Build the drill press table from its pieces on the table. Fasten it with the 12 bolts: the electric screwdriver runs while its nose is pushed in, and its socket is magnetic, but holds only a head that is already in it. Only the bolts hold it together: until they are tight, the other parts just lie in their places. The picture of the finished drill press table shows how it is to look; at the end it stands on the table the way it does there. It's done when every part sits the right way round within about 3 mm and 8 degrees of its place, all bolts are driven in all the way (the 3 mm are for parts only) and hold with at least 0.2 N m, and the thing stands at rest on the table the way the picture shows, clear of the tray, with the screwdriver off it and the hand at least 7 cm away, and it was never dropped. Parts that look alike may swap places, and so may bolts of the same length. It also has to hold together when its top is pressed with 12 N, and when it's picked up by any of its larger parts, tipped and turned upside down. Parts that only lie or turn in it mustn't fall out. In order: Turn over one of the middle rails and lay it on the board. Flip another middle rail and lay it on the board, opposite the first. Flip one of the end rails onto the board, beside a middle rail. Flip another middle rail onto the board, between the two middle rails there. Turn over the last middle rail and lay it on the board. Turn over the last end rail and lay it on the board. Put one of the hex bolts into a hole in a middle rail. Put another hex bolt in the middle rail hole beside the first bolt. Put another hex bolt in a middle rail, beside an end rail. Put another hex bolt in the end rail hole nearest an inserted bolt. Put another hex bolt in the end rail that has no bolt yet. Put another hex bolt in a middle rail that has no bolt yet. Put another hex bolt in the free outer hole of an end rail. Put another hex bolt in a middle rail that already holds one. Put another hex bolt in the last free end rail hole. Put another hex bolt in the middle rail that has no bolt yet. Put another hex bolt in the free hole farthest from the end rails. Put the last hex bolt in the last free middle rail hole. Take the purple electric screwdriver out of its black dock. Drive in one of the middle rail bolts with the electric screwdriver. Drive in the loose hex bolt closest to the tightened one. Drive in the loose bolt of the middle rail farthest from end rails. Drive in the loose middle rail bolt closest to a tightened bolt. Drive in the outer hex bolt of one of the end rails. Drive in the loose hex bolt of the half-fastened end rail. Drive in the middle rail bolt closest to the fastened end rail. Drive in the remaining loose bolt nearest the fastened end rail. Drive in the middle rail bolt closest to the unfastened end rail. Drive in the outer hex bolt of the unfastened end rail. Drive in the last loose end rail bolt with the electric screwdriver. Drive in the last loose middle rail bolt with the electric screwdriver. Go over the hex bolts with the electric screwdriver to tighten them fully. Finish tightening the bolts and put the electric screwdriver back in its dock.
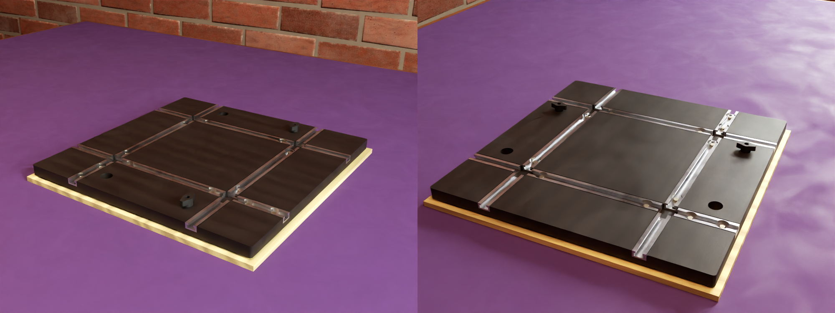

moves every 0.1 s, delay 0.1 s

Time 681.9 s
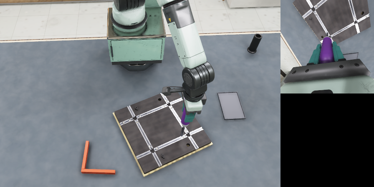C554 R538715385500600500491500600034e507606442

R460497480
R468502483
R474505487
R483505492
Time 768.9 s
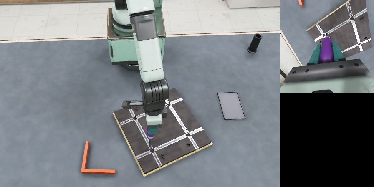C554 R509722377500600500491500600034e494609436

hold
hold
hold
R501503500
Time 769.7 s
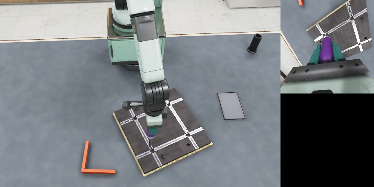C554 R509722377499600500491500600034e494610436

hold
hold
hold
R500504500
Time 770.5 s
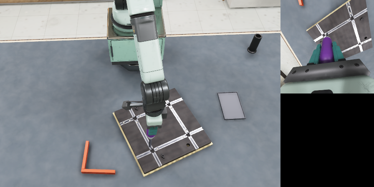C554 R509723377500600500491500600034e494610436

hold
R500504500
hold
hold
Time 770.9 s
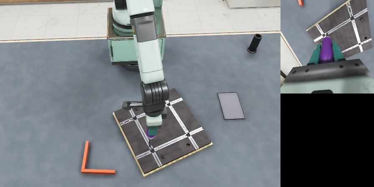C554 R509723377500600501491499600034e494610436

R500504501
hold
hold
hold
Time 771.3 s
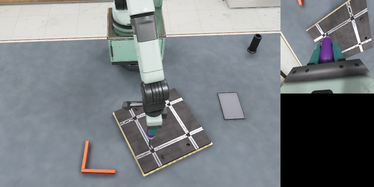C554 R509723377500600500491500600034e494610436

hold
hold
hold
hold
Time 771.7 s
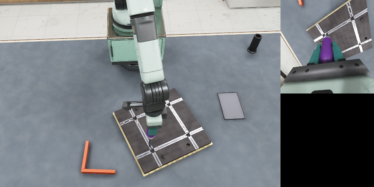C554 R509723377500600500491500600034e494610436

R500502500
R500500500
R500499500
R500499500
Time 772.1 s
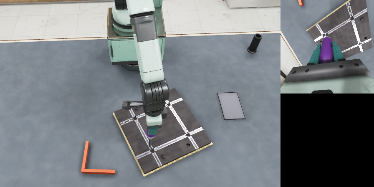C554 R509722377500600500491500600034e494610436

hold
R500503500
R500504500
R500505500
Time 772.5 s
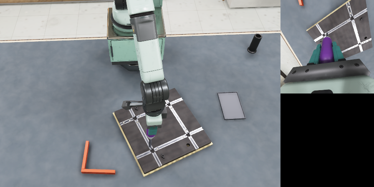C554 R509723377500600500491500600034e494610436

hold
hold
hold
hold
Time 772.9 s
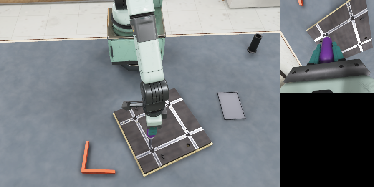C554 R509723377500600500491500600034e494610436

hold
hold
hold
hold
hold
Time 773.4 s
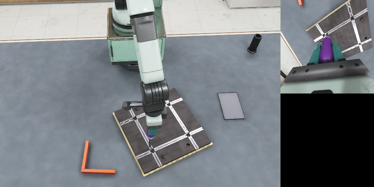C554 R509723377500600500491500600034e494610436

hold
hold
hold
hold
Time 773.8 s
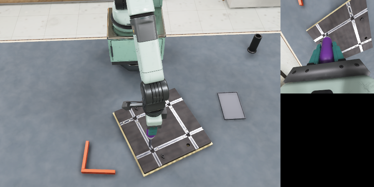C554 R509723377500600500491500600034e494610436

hold
hold
hold
hold
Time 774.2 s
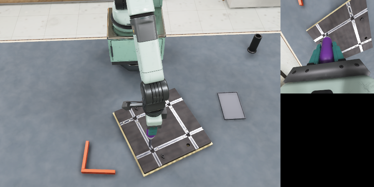C554 R509723377500600500491500600034e494610436

hold
hold
hold
hold
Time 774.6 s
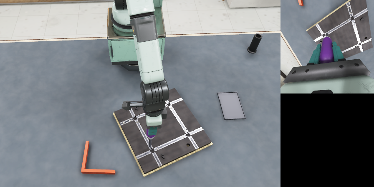C554 R509723377500600500491500600034e494610436

hold
hold
hold
hold
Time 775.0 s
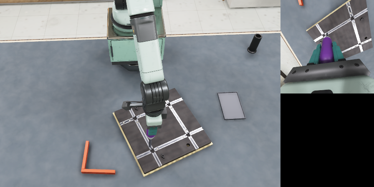C554 R509723377500600500491500600034e494610436

hold
hold
hold
hold
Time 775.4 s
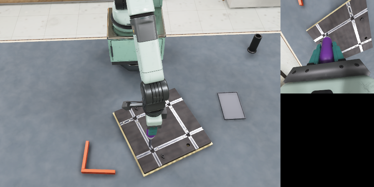C554 R509723377500600500491500600034e494610436

hold
hold
hold
hold
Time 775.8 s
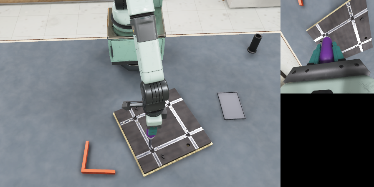C554 R509723377500600500491500600034e494610436

hold
hold
hold
hold
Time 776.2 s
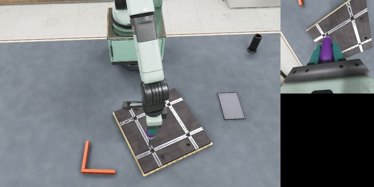C554 R509723377500600500491500600034e494610436

hold
hold
hold
hold
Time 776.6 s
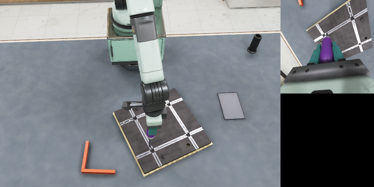C554 R509723377500600500491500600034e494610436

hold
hold
hold
hold
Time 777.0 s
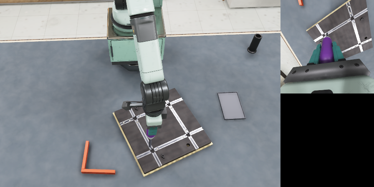C554 R509723377500600500491500600034e494610436

hold
hold
hold
R500502500
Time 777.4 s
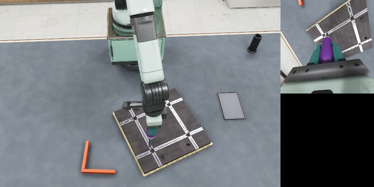C554 R509723377500600500491500600034e494610436

R500498501
R499492502
R496484504e500490509
R489477510
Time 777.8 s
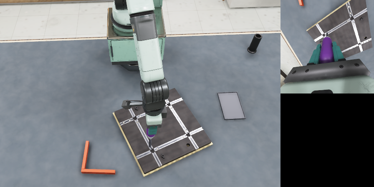C554 R508721378500600500491500600034e494607438

R479480521
R470487529
R467491533
R467495533
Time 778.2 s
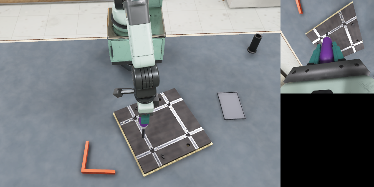C554 R498714387500600500491500600034e488598448

R469498532
R473501529
R479503522
R485504515
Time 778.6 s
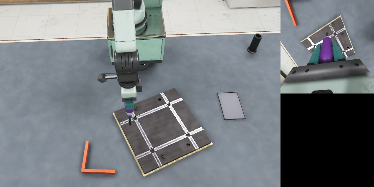C554 R486714401500600500491500600034e482593455

R490504509
R494503505
hold
hold
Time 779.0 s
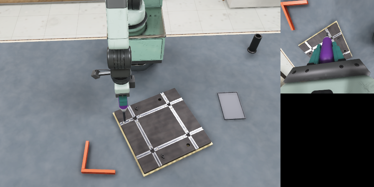C554 R482716405500600500491500600034e481593455

hold
hold
hold
hold
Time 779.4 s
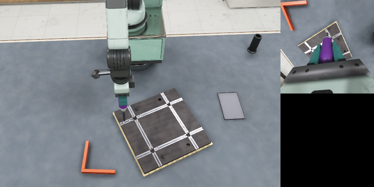C554 R482716404500600500491500600034e481593455

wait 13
R497503499
R494508499
R495508499
R499507500
R500505500
